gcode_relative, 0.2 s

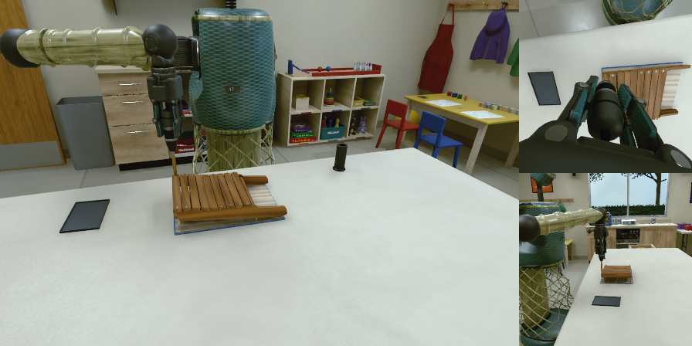R 581 -180 222, 0 0 -100, 18 98 0, 35. Base. Camera 1463 4 517, -89 8 -45, 8 100 2

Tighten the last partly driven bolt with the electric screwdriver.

G91 G1 X-0.4 Y-0.2 Z-0.1 A0.1 B0.1 C-7.0 S25.3
